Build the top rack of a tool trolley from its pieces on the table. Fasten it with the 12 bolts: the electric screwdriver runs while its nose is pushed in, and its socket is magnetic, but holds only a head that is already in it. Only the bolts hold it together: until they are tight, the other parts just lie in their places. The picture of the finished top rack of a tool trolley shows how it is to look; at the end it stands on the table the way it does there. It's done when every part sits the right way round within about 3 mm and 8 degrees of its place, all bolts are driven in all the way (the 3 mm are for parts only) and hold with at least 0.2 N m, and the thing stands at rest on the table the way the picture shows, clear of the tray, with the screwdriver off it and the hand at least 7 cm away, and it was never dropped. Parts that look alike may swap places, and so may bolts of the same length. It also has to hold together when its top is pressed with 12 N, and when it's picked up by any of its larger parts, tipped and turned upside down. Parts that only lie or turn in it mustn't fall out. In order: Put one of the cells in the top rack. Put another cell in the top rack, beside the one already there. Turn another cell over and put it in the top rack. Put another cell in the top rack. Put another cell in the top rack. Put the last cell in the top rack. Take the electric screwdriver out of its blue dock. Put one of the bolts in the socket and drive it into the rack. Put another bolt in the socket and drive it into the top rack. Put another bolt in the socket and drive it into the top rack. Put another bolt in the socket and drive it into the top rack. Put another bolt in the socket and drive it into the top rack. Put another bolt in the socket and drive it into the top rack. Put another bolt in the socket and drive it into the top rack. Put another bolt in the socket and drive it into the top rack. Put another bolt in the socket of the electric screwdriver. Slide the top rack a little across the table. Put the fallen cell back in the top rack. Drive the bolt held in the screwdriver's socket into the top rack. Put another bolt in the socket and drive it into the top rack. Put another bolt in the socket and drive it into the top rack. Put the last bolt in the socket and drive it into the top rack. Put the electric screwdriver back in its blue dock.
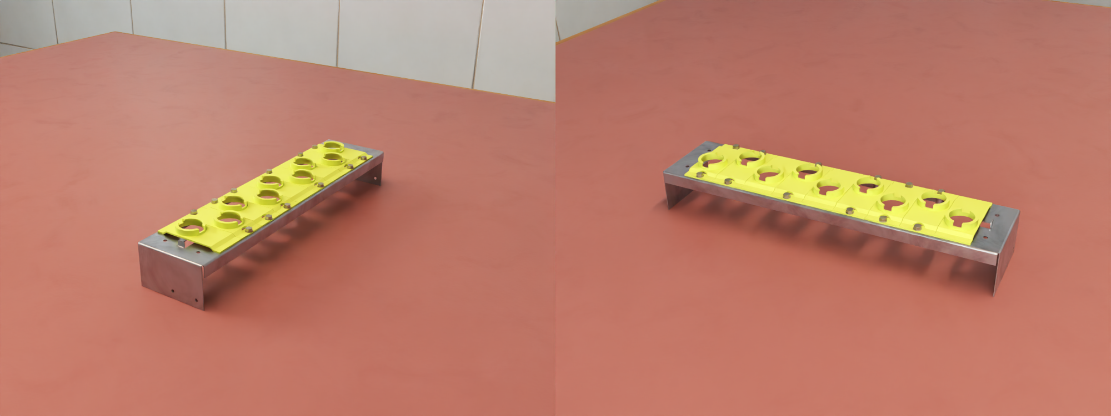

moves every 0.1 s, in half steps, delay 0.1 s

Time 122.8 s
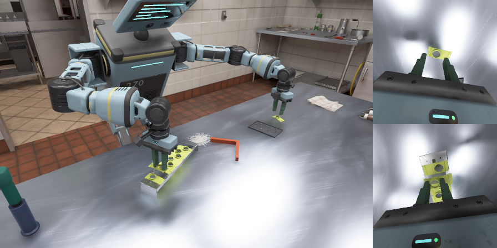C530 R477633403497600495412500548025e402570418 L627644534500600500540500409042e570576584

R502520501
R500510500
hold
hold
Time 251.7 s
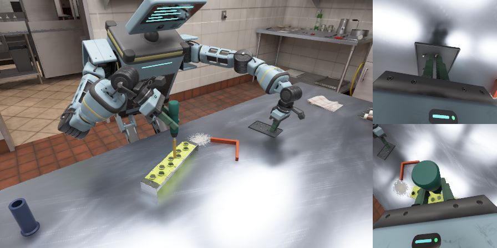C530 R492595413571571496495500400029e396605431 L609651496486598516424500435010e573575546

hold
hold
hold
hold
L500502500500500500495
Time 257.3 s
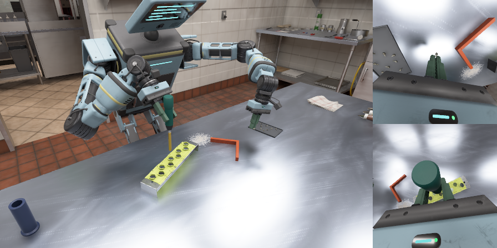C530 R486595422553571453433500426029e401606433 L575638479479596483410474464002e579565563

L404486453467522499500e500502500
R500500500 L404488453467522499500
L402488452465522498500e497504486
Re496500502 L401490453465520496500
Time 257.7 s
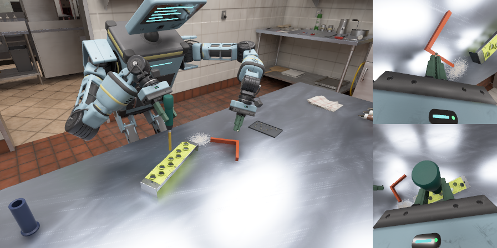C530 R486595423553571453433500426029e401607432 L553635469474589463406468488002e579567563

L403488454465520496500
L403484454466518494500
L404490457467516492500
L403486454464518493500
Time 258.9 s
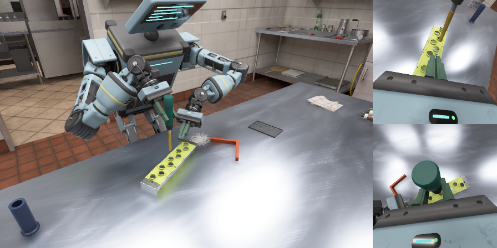C530 R486595423553571453433500426029e401606433 L492629439465549420408497538002e565588537

L481530456497500498500
L487524462498500499500
L488518468
L489514476
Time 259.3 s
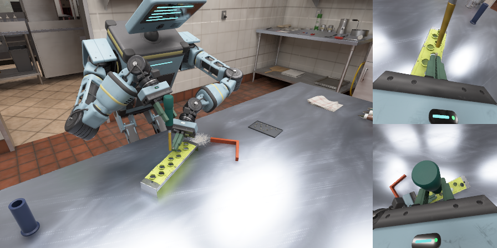C530 R486595422553571453433500426029e401606433 L486634429465546418408500539002e557595530

L494510484
L497508491
L498508496
L501508498
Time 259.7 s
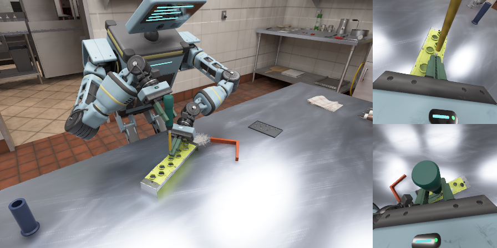C530 R486595423553571453433500425029e401606433 L484637425465546418408500539002e553596527

L500508500
hold
hold
hold
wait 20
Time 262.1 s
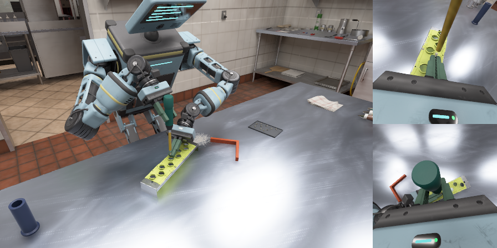C530 R486595423553571453433500425029e401607433 L484637425465546418408500539002e553596527

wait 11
R500500500
R500504500
R501510498
R501512498
R501512498
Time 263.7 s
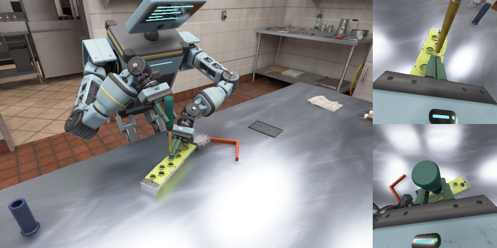C530 R486596422553571453433500425029e401607433 L484637425465546418408500539002e553596527

R500508500
R500504500
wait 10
R500500500
hold
R500502500
hold
R501500498
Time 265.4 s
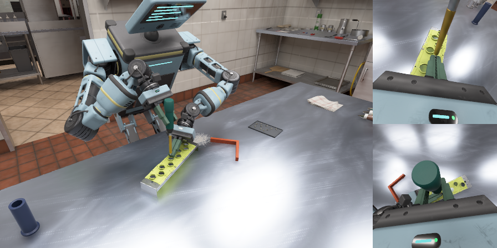C530 R487598422553570453433500426029e400608433 L484637425465546418408500539002e553596527

hold
R502502501
R499500502
hold
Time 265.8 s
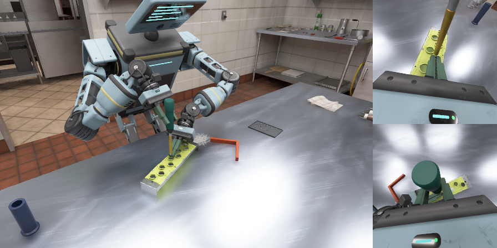C530 R487598423553570453433500425029e400608433 L484637425465546418408500539002e553596527

R498500499
R497500498
hold
R501500498500498500500
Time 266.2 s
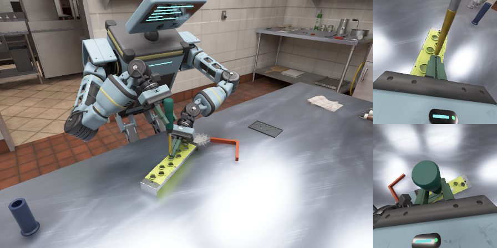C530 R486598422553570453433500425029e400608434 L484637425465546418408500539002e553596527

R503500499500486500500
R503500502500472500500
R502500504501466498500
R502500504500466500500
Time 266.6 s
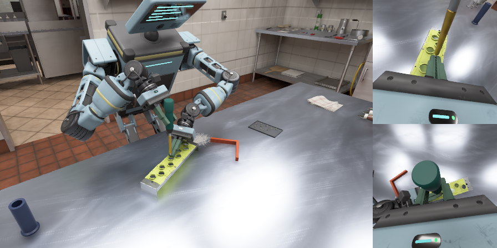C530 R487598423559571461445500417029e397608433 L484637425465546418408500539002e553596527

R502500504500466500500
R502500504501464498500
R501500503501464498500
R501500503501466498500
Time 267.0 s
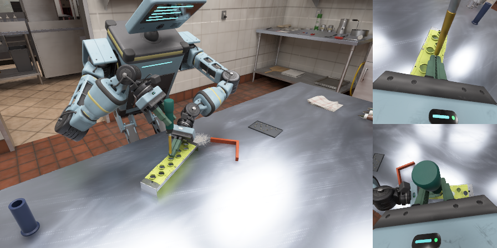C530 R487598423567571478469500405029e391608434 L484637425465546418408500539002e553596527

R501500503500466500500
R501498503500464500500
R501500503500464500500
R501500503500466500500
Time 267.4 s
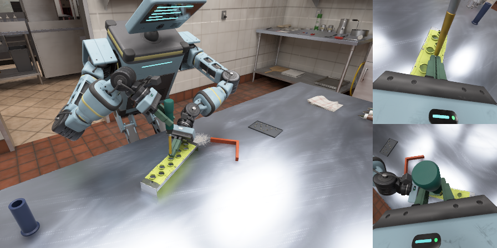C530 R487598424571571497496500400029e388608434 L484637425465546418408500539001e553596527

R499502504500466500500
R499502504500464500500
R499502504500464500500
R499502502500466500500
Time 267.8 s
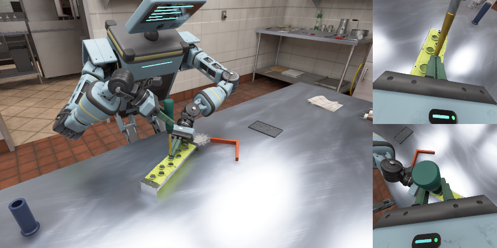C530 R487598425569571516523500403029e390607433 L484637425465546418408500539001e553596527

R499500502500466500500
R499500502500466500500
R499502502500466500500
R499500502500466500500
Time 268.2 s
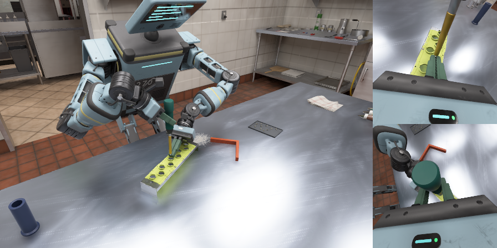C530 R487598426562570534548500412029e394605432 L484637425465546418408500539001e553596527

R499500502500478500500
hold
R500500500498504499500
R501500498500512500500
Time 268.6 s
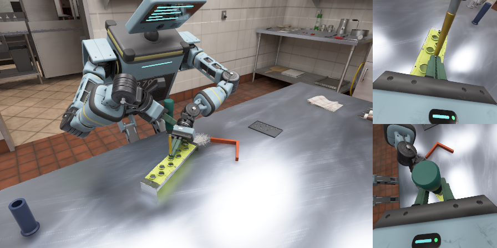C530 R486598426557570542559500419029e398603431 L484637425465546418408500539001e553596527

R501500498500512500500
R501500498500510500500
hold
hold
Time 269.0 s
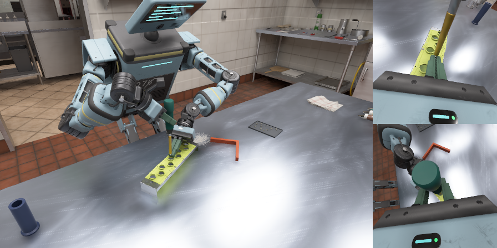C530 R487598426560571537552500415029e396604431 L484637425465546418408500539001e553596527

hold
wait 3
Re518522509
hold
hold
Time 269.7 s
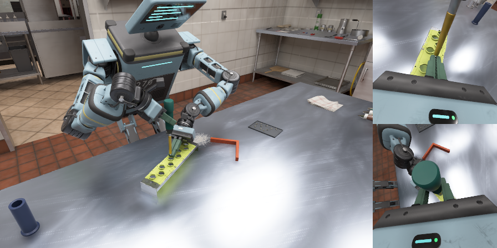C530 R487598426560571537552500415029e398606432 L484637425465546418408500539002e553596527

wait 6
L501506503
L501502503
L501500503
hold
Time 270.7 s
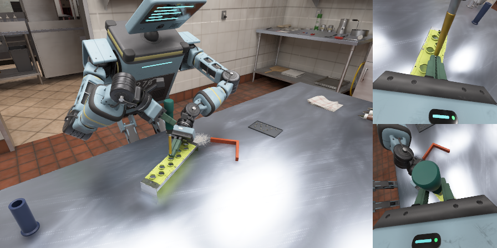C530 R487598426560570537552500415029e399607433 L484637425465546418408500539002e553596527

L501500503500500500514
R500500500 L501500503500500500507
hold
hold
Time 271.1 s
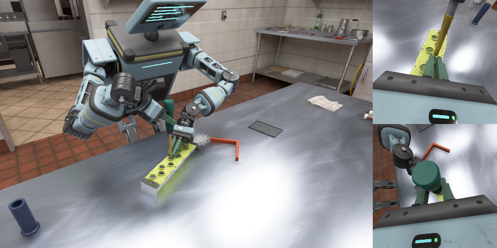C530 R487599426560571537552500415029e399607433 L484637425465546418408500539007e553596527

hold
R500494500
R498490499
R498486496500502500500
R494484494500508500500
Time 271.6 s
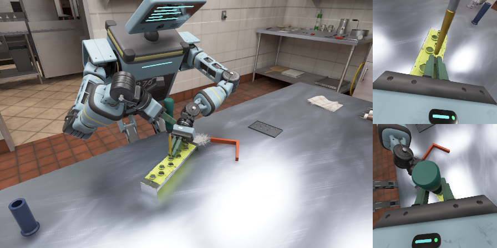C530 R486597426560571537552500414029e399606432 L484637425465546418408500539007e553596527

R488486489499522502500 L501504498
R483492486498536503500 L501506498
R478498486498548503500 L500508500
R477504487500554500500
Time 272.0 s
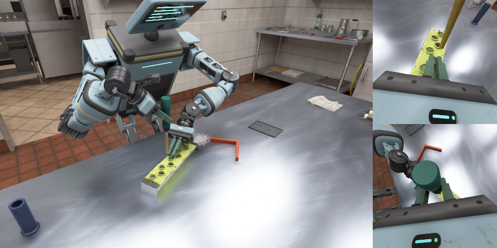C530 R484595423565572523533500406029e395606432 L484637425465545418408500539007e553596527

R477506487501552496500 L502510501
R481512489501542496500
R489518495501526498500
R495522497501512498500
